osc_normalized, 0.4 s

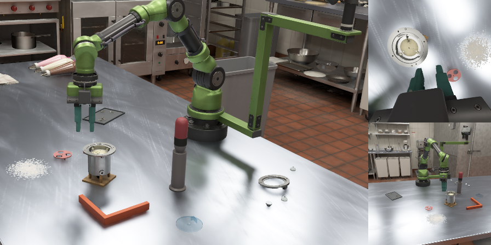R 499 71 143, 4 6 -100, 88 -47 1, 26. Camera 1037 1230 657, -57 -74 -36, -81 59 6

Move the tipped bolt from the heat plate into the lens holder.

[-0.024, 0.360, -0.020, -0.081, 0.047, 0.093, 0.44]
